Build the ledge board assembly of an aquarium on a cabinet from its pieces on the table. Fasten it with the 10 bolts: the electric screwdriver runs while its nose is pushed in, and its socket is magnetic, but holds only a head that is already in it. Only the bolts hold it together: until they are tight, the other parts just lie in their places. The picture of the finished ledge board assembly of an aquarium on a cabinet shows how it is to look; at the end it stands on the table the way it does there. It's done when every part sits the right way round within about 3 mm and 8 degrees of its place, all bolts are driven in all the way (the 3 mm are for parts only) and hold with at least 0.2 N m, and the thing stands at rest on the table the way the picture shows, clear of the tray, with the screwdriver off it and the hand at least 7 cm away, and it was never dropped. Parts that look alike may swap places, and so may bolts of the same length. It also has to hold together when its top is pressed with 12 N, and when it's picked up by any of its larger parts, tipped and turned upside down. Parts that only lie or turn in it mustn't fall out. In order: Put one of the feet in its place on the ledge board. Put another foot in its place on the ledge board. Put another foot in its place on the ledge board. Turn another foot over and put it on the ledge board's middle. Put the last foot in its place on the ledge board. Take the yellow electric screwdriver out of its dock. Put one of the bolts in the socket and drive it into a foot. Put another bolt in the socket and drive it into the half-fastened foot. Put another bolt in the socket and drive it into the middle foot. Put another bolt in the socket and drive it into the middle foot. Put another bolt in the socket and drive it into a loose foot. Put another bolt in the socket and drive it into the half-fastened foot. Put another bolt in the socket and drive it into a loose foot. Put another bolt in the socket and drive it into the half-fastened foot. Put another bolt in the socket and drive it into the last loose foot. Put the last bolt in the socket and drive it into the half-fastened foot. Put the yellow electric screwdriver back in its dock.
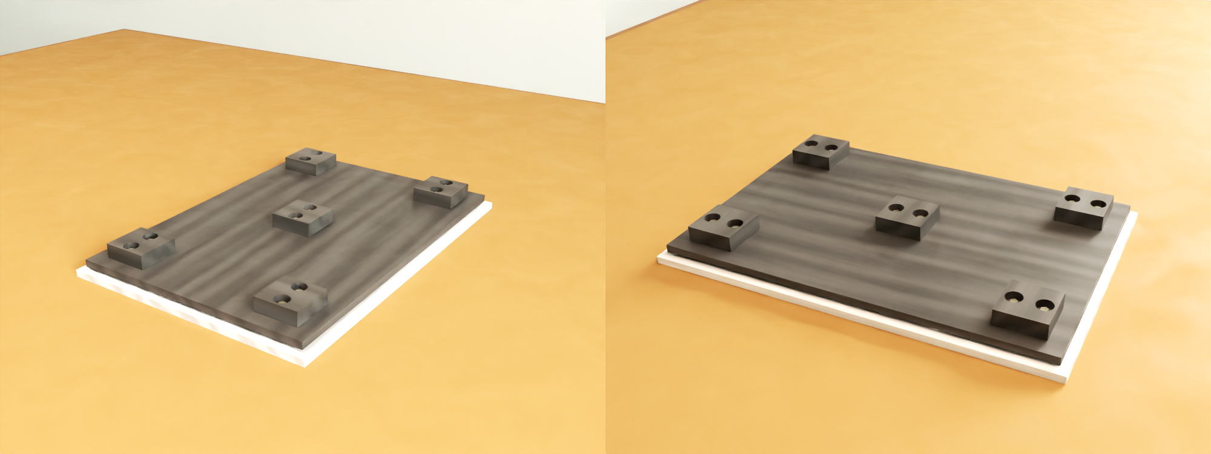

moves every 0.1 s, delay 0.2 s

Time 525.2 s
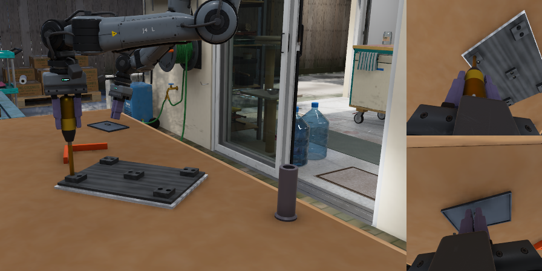C515 R412591662478596481565500424007e479499616 L417559500501600499592499539035e506497499

L503506501
hold
hold
hold
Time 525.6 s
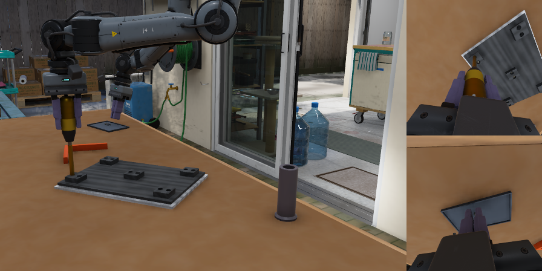C515 R412591662478596481565500424007e479499616 L417559500501600499592500539035e506497499

hold
hold
hold
hold
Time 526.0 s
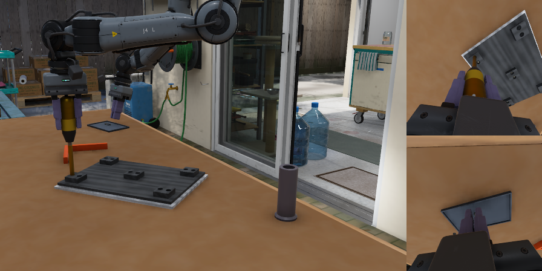C515 R412591662478596481565500424007e479499616 L417559500501600499592500539035e506497499

hold
hold
hold
hold
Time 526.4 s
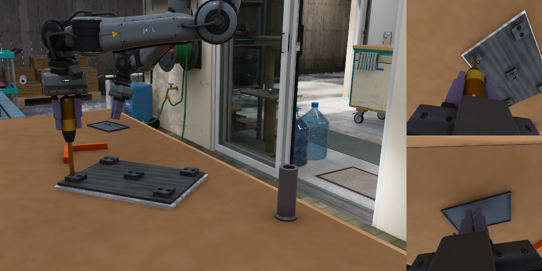C515 R412591662478596481565500424007e479499616 L417559500501600499592500539035e506497499

hold
hold
hold
hold
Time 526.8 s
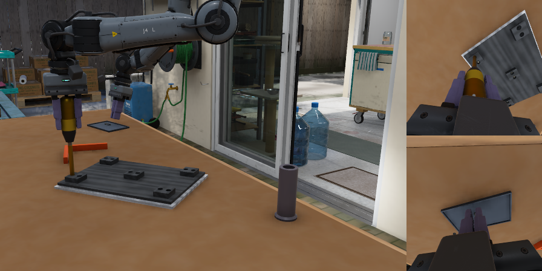C515 R412591662478596481565500424007e479499616 L417559500501600499592500539035e506497499

hold
hold
hold
hold
